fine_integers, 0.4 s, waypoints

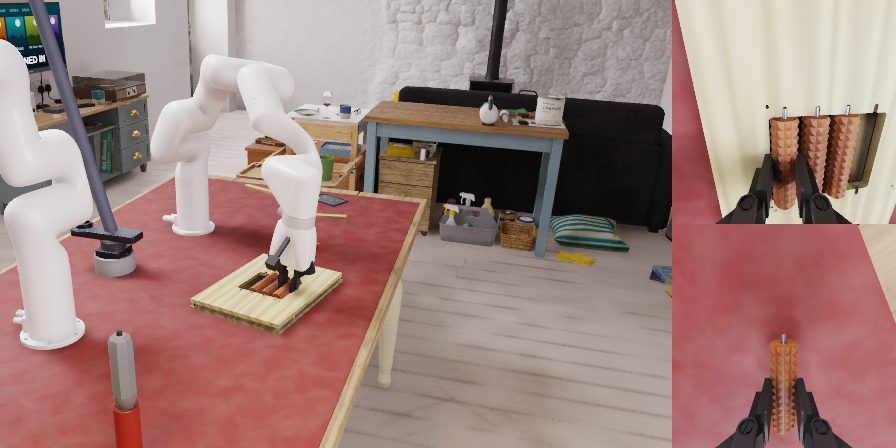R 122 -686 70, 0 -1 -100, -55 -84 0, 23. L 479 -18 52, -14 3 -99, -97 21 14, 23. Camera 899 -1329 713, -22 91 -35, 97 25 4
12150,-68599,7043,30050,-8954,95,2277,47890,-1751,5199,19100,-23777,-1671,2269

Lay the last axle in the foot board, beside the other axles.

12182,-68596,7197,30077,-8951,62,1414,47897,-1753,5190,19097,-23780,-1667,1371
